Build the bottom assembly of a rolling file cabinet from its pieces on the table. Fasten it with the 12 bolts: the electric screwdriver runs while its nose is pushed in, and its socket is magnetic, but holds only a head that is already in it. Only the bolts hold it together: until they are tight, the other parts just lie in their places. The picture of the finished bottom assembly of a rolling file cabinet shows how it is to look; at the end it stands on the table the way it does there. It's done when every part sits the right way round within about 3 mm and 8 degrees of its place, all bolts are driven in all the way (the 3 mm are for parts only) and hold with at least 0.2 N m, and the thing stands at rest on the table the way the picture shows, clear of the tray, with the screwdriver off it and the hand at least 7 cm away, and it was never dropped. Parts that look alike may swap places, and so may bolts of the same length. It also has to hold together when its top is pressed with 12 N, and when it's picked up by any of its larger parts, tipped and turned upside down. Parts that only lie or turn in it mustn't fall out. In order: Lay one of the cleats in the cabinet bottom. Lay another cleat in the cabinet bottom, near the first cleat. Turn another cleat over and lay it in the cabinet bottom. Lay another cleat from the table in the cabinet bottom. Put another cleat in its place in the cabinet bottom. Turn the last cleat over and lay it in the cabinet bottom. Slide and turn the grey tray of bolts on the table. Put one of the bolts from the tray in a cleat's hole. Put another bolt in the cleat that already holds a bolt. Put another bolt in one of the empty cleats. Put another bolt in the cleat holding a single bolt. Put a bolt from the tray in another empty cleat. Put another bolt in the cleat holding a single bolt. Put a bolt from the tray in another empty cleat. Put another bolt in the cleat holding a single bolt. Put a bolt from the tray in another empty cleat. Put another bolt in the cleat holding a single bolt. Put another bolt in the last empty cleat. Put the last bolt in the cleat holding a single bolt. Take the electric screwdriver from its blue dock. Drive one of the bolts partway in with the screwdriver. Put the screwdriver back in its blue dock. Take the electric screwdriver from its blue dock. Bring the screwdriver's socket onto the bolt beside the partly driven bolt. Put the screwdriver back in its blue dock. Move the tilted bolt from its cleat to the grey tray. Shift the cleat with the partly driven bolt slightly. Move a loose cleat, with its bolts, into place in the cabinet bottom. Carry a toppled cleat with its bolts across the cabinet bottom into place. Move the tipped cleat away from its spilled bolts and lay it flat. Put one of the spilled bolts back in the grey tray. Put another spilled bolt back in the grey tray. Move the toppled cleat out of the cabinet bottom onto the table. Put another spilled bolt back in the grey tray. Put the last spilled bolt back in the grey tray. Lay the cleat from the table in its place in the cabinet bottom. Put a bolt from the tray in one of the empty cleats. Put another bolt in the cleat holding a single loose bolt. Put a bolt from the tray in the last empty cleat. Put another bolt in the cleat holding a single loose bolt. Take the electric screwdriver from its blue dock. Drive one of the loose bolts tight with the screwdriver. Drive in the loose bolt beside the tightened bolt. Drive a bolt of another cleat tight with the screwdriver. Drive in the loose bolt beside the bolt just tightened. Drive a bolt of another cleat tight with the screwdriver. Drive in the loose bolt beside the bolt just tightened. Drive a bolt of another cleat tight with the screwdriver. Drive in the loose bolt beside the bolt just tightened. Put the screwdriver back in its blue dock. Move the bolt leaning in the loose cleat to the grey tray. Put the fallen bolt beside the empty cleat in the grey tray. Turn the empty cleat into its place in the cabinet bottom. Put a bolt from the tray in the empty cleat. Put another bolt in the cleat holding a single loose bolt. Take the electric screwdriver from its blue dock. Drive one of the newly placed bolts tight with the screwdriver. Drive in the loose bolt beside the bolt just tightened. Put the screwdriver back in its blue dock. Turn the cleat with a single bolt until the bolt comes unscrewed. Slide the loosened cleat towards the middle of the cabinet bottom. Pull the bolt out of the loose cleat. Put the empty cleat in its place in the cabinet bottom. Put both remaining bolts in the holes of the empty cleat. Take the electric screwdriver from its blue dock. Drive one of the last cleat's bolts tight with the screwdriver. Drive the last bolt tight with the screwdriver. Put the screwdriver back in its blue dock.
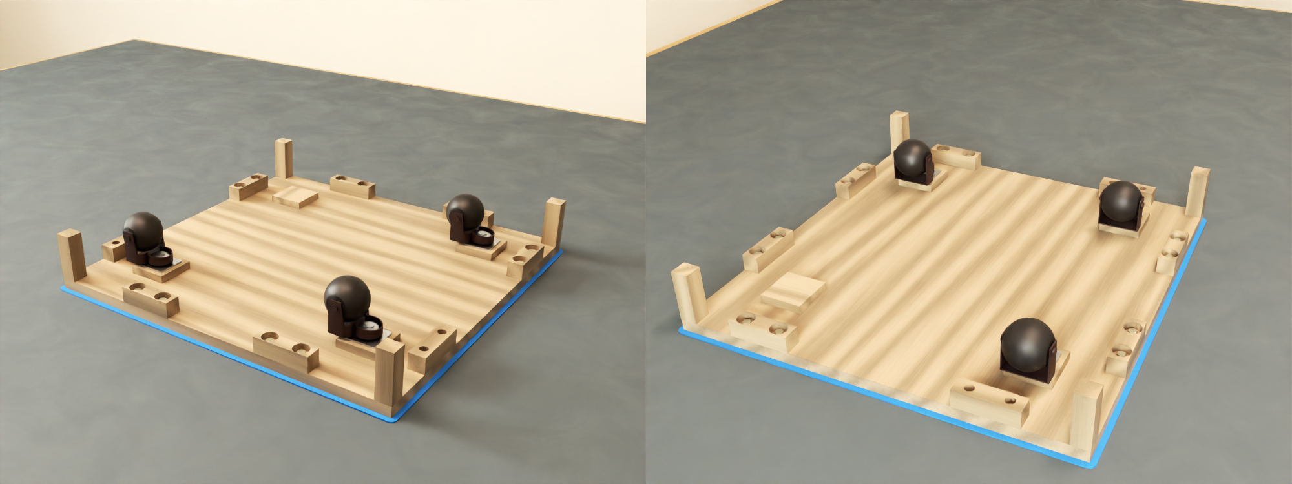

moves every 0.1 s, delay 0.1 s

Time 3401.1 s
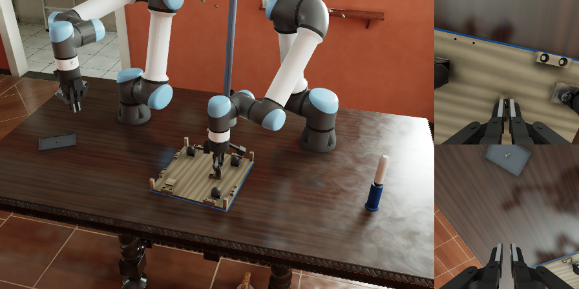C534 R373701607500600500570500571011 L503757583500600500483500401006

hold
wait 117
R501500500
R507502499499499499500
R514504497498498498500
R525506496497497497500
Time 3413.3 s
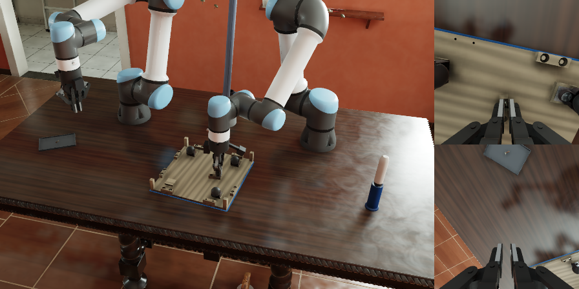C534 R376702607501600498569500572011 L503757583500600500483500401006

R536509494496496495500
R545511492495494494500
R550513491494493493500
R553515490493493492500
R553516491494493492496
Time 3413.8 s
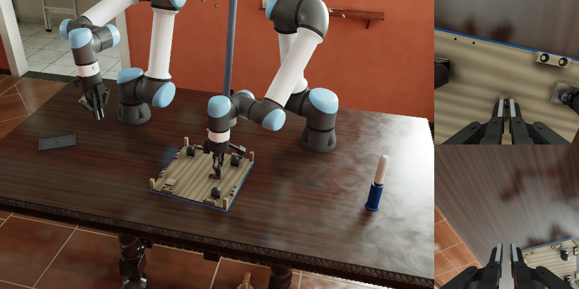C534 R400708602512599490562500579011 L503757583500600500483500401006

R553517491494493492500
R551517491494494492500
R550519491494494491500
R550520491494493491500
R551522491495493491500
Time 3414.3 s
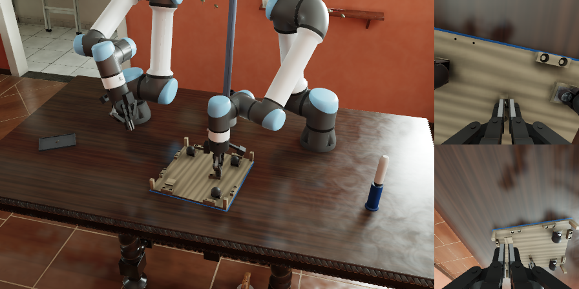C534 R428718597527595483551500586004 L503757583500600500483500401006

R549523492495493491500
R548526492495493490500
R548527492495494490500
R547526492495494490500
R547526494495493490500
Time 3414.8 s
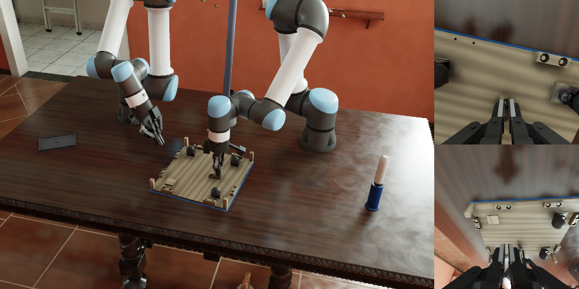C534 R454732592544588481540500592004 L503757583500600500483500401006

R546527494496493490500
R546529493496493490500
R545528492496494490500
R543526494496494490500
R539524495497494491500
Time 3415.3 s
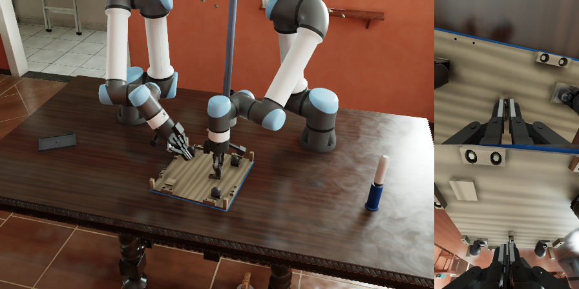C534 R479746589560578482528500596004 L503757583500600500483500401006

R533522496498495492500
R523516496498497494500
R515511497498498496500
R507505498
hold
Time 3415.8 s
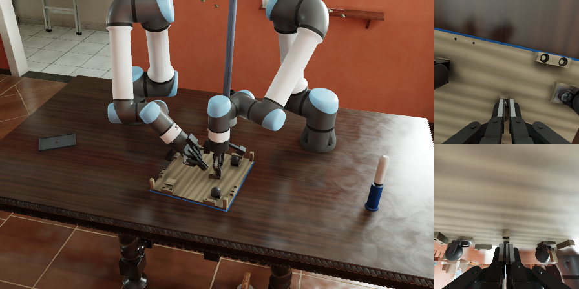C534 R490754587567572484522501597004 L503757583500600500483500401006

hold
hold
hold
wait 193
R502501499
R504502498
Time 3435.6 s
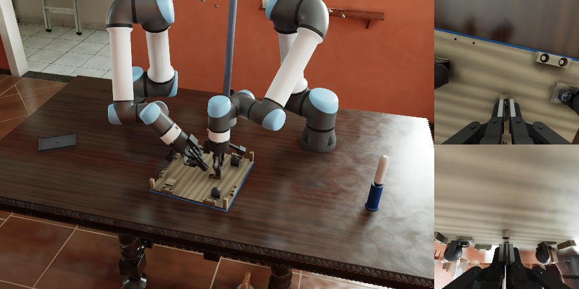C534 R490754587568572484523501597004 L503757583500600500483500401006

R507503498
R509504498
R509505498
R507505498
R505503499
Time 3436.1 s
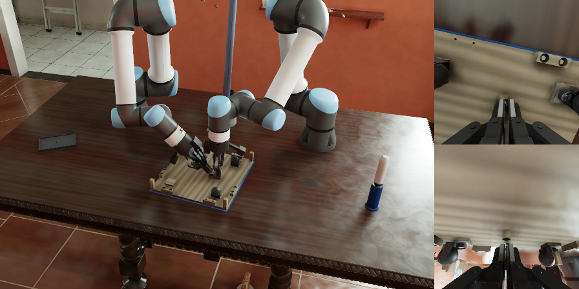C534 R494756586567572484523501597004 L503757583500600500483500401006

R503502500
hold
hold
hold
hold
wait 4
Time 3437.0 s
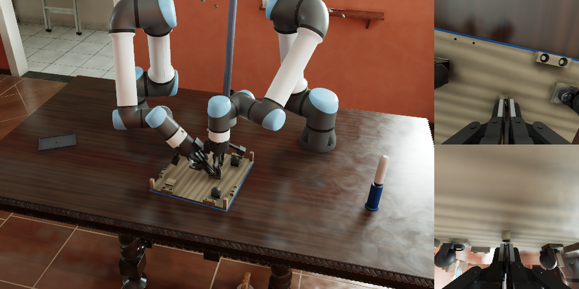C534 R495757586568572484523501597004 L503757583500600500483500401006

R501502499
R501503499
R501503500
R501502500
R501503499
hold
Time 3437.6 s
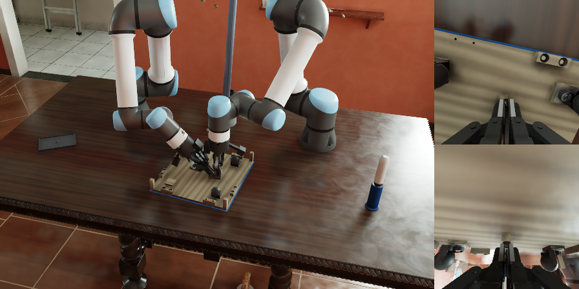C534 R496758585568572484523501597004 L503757583500600500483500401006

R500500500500500500497 L500500500
hold
hold
R499501500500500500507
hold
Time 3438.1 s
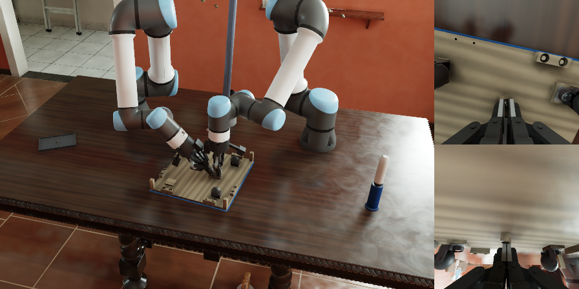C534 R496758585568572484522501597000 L503757583500600500483500401006

hold
hold
hold
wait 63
R500501500
R500502500
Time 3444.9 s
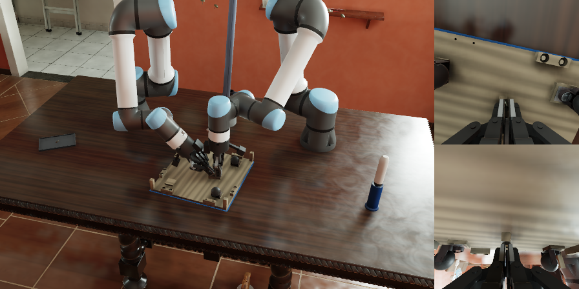C534 R496758585568572484522501597003 L503757583500600500483500401006

R501503500
hold
R501503500
hold
R501504500
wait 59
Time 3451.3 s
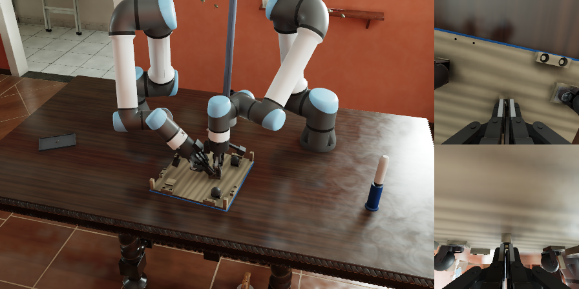C534 R496758585568571484522501597004 L503757583500600500483500401006

hold
hold
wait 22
L500499500
hold
L500499500
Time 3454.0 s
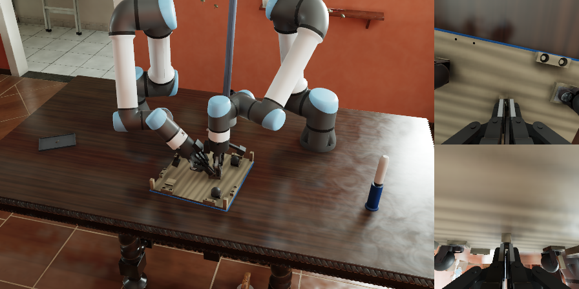C534 R496758585568571484522501597004 L503757583500600500483500401006

L500499500
L500498500
hold
L500499500
L500499500
L500498500
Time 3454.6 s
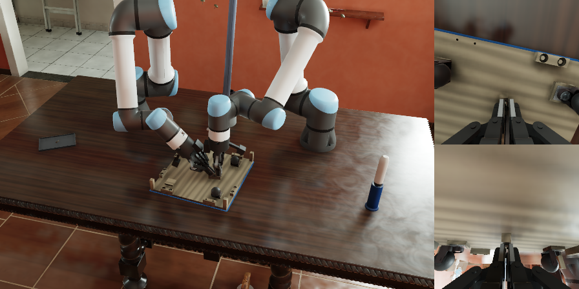C534 R496758585568571484522501597004 L503756583500600500483500401006

L500498500
L499498500
L499498500
L500498500
L501498500
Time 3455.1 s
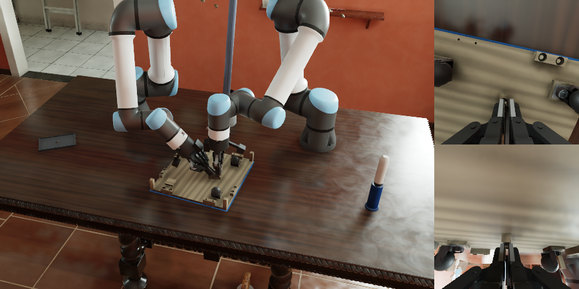C534 R496758585568571484522501597004 L503755583500600500483500401006

L500498500
L500498500
L500498500
L500498500
hold
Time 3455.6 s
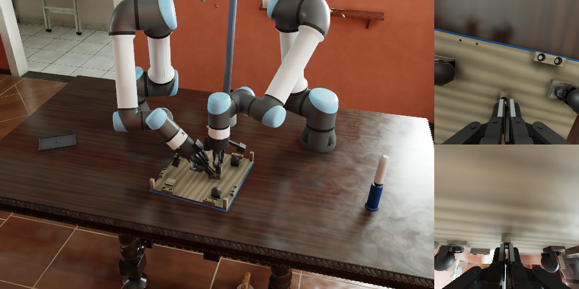C534 R496758585568571484522501597004 L503754583500600500483500401006

hold
hold
hold
hold
hold
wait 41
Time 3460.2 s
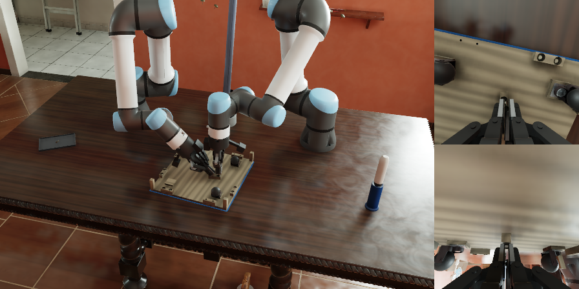C534 R496758585568571484522501597004 L503754583500600500483500401006

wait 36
R500503500
R500502500
R500500500
R499498500
R498495501
R496492501
R493491502
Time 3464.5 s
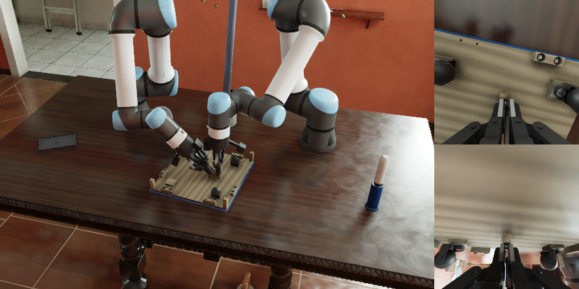C534 R495756586568572484522501597004 L503754583500600500483500401006

R490489502
R490489502
R492491502
R495495502501500501500
hold
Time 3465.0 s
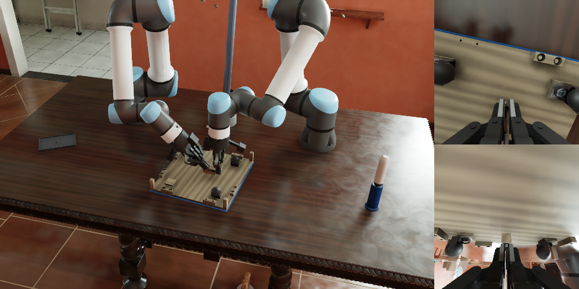C534 R490752587568572484523501597004 L503754583500600500483500401006

R500499500500500500500
hold
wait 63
R500501500
R499502500
R499503500
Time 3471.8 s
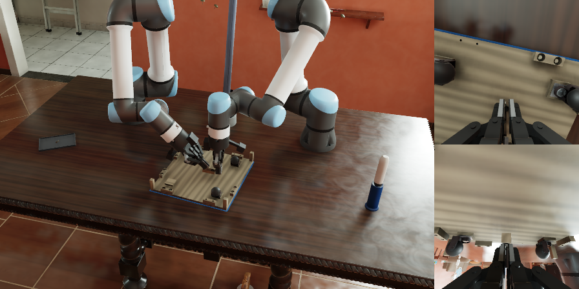C534 R490752587568572484523501597004 L503754583500600500483500401006

R499504500
R499505500
R499505500
R499505500
R499505500
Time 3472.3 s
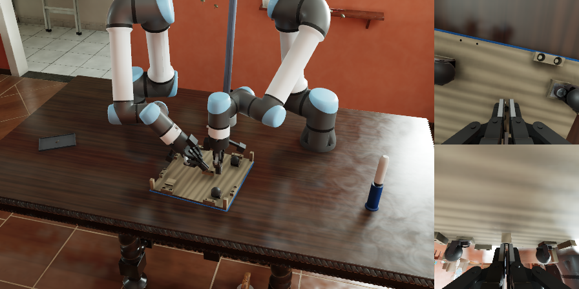C534 R490754587568572484522501597004 L503754583500600500483500401006

R499506500
R499505500
R500505500
R500504499
R500504499
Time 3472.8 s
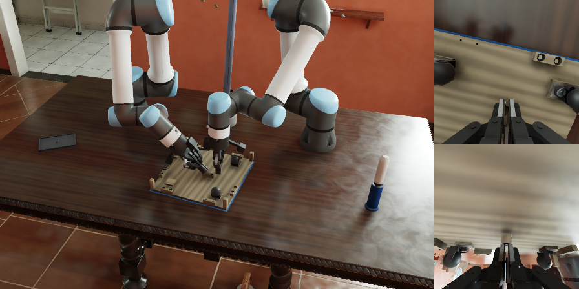C534 R489757587568572484522501597004 L503754583500600500483500401006

R500499500
hold
hold
hold
hold
hold
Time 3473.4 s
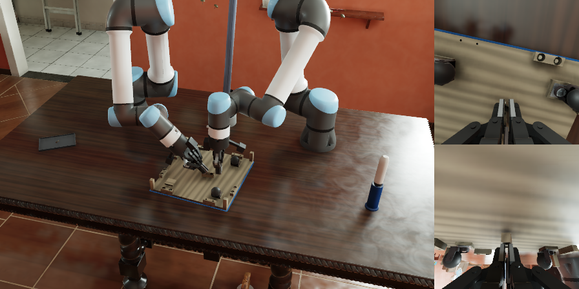C534 R489757587568572484523501597004 L503754583500600500483500401006

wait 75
R500501500
R500502500
hold
R500501500
R500501500
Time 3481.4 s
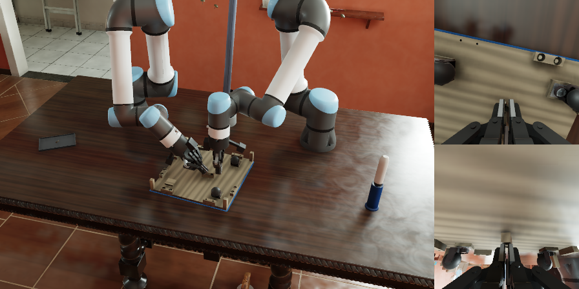C534 R490757587568572484523501597004 L503754583500600500483500401006

R500501500
R500501500
hold
R500501500
hold
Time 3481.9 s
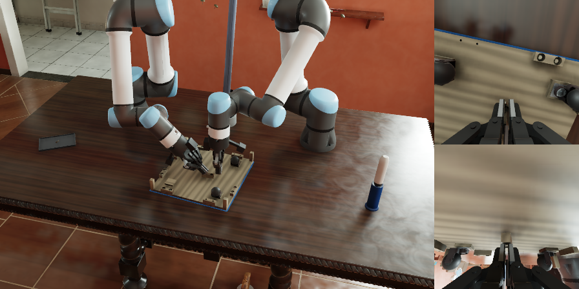C534 R489757587568572484523501597004 L503754583500600500483500401006

hold
hold
hold
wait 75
R500499500
R500498500
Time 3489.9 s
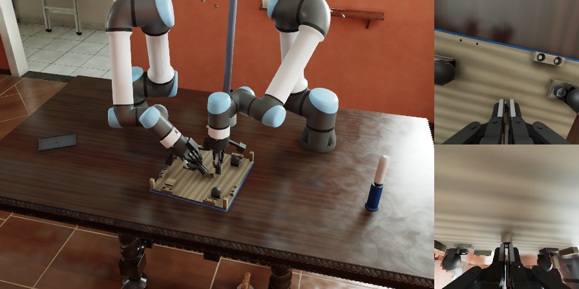C534 R489758587568572484523501597004 L503754583500600500483500401006

R500497500
R500497500
R500497500
hold
R500499500
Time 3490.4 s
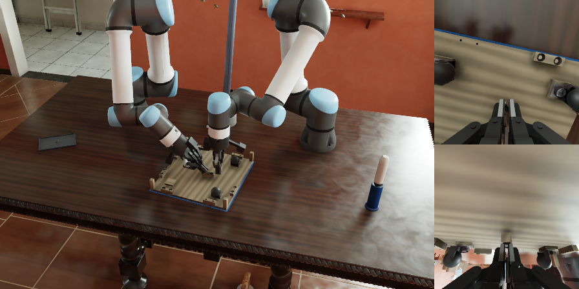C534 R489756587568572484523501597004 L503754583500600500483500401006

R500499500
hold
hold
hold
hold
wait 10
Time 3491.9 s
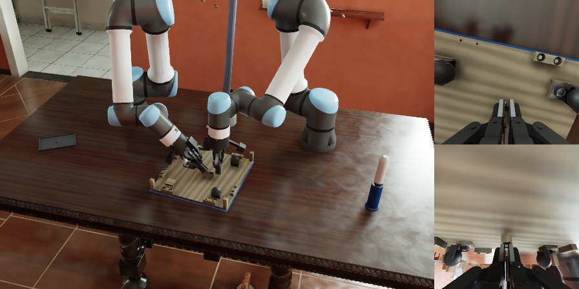C534 R489756587568572484523501597003 L503754583500600500483500401006

R500500500500500500495
hold
hold
hold
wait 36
R501500500500500500514
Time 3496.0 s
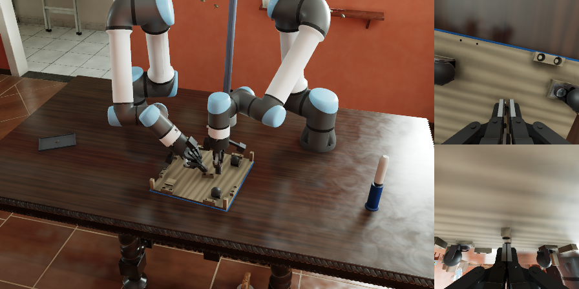C534 R489756587568572484523501597000 L503754583500600500483500401006

R501501500500500500507
R500502500
R500503500
R500503500
hold
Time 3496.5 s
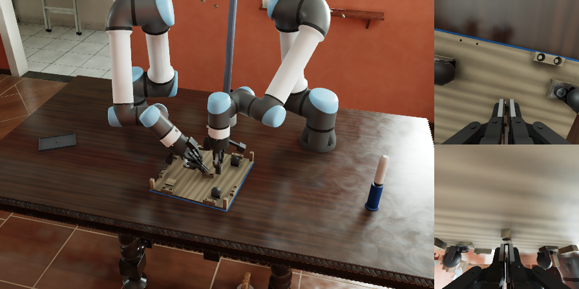C534 R490757587568572484523501597004 L503754583500600500483500401006

R500501500
R500501500
hold
R500501500
hold
hold
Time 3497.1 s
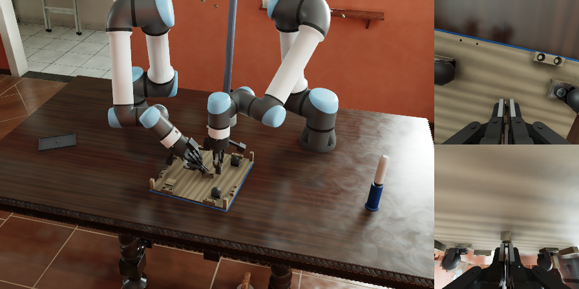C534 R490758587568572484523501597004 L503754583500600500483500401006

hold
hold
hold
hold
hold
hold
R500500500500500500506
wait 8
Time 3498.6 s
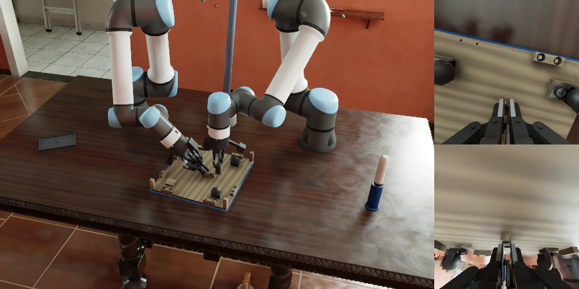C534 R490757587568572484523501597010 L503754583500600500483500401006

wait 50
R500500500500500500514
R500499500
R500497500
R499494500
R498491500
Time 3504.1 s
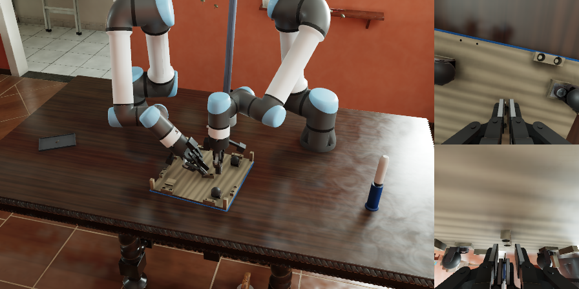C534 R490756587568572484523501597024 L503754583500600500483500401006

R498492500
R499495500
R499497500
hold
hold
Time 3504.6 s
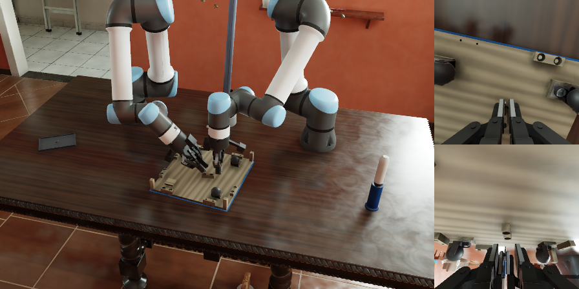C534 R489754587568572484523501597024 L503754583500600500483500401006

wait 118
L500497500
L501494499
L506489498
L512484498
L521478496
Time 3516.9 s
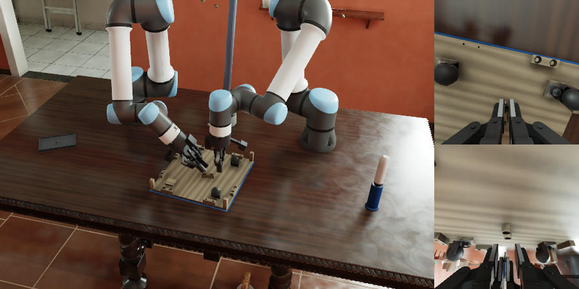C534 R489754587568572484523501597024 L506749582500600500483500401006

L529475494500501499500
L538474493
L543474492501502499500
L546474492
L548475492500501499500
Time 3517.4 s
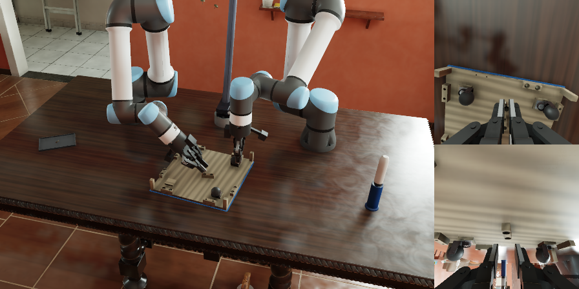C534 R489754587568572484523501597024 L526736578500600501481500402006

L548476492500501499500
L548478491
L549479491500501498500
L550480491500502498500
L551482490
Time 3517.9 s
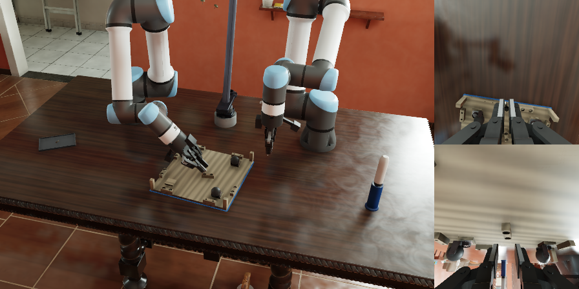C534 R489754587568572484523501597024 L552724574500600500478500402006

L550484490501501499500
L550486490501501499500
L552488491500502499500
L553489491
L553491490
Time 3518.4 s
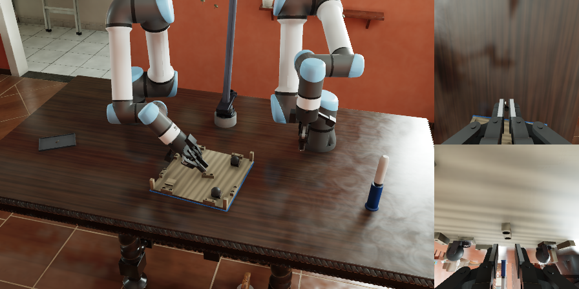C534 R489754587568572484523501597024 L580716568499600500476500403006

L548493490501501498500
L540494492
L528495494500501499500
L518497496
L510498498
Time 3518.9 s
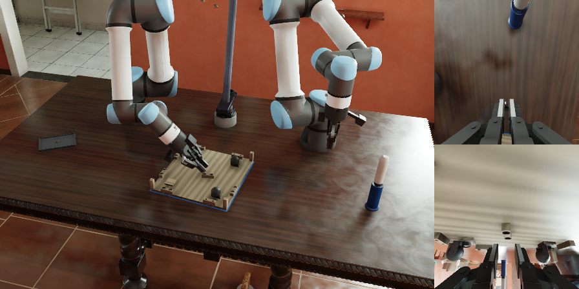C534 R489754587568572484523501597024 L598713565500600501474500403006

hold
hold
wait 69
R500499500
R500497500500501500500
R500496500501503502500
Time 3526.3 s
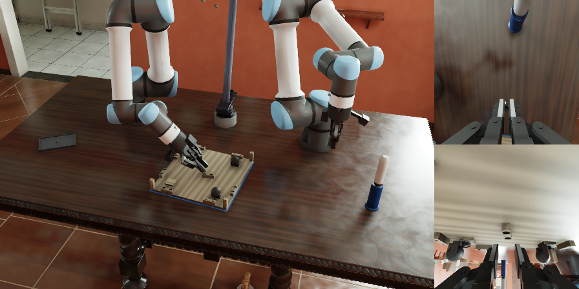C534 R489753587568572484523501597024 L599713564500600501474501403006

R501496500501506503500
R501497499501510505500
R501499499502514507500
R502500499503516508500
R502500500504517508538
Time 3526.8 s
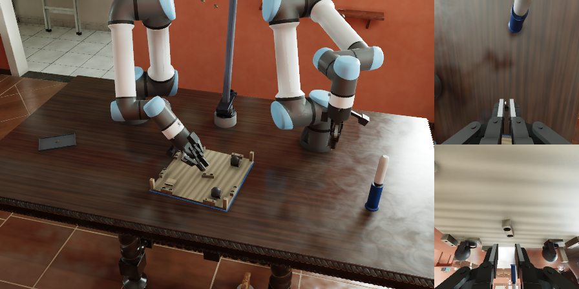C534 R489752587558578475539500592024 L599713564500600501474501403006

R502501499504517508500
R502501499504517508500
R502501499505517507500
R501501499506517507500
R501502500506517507500
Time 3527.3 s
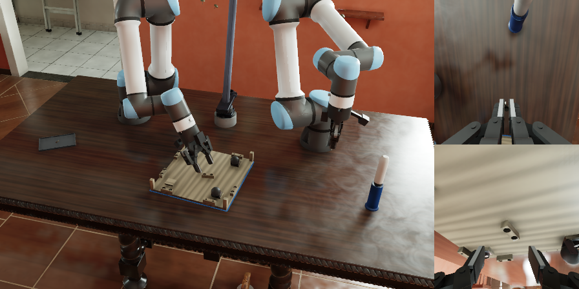C534 R490752586537587468566499575062 L599713564500600501474501403006

R502501500506517507500
R502502500507517506500
R501502500507517505500
R501502501507517505500
R502502501508516505500
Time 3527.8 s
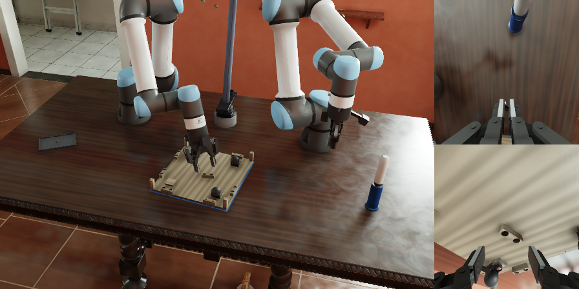C534 R491754586517594471587500550062 L599713565500600501474501403006

R502502500508516504500
R502502500508517503500
R502502501509517503500
R502502500509517502500
R502502500509517501500
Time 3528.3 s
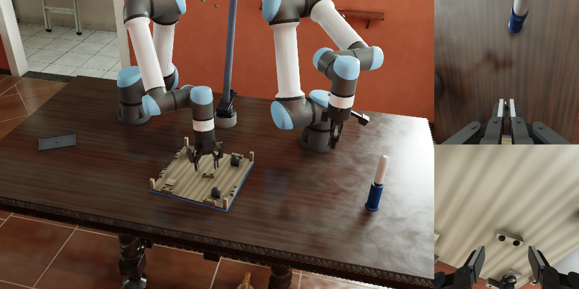C534 R492755586504598483598500520062 L599713564500600501474501403006

R502502501509517501500
R502501500508515501500
R502501500507513500500
R501501500506510500500
R501501500504507499500
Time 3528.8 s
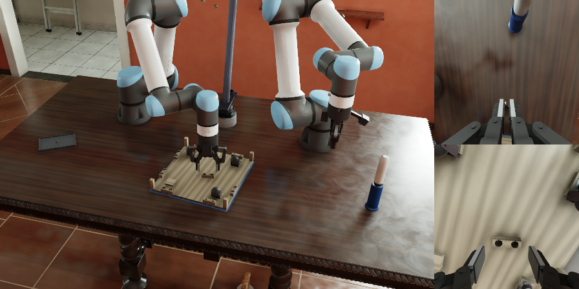C534 R493756586500600497600500492062 L599713565500600501474501403006

hold
hold
R500499500500500500500
hold
hold
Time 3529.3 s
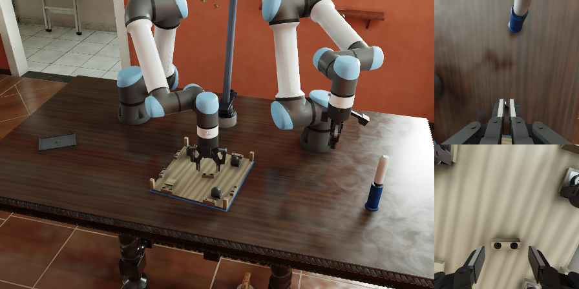C534 R493756586501600499599499487062 L599713564500600501475501403006

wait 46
R500502500
R500504500
R500507500
R500509500
R499511500
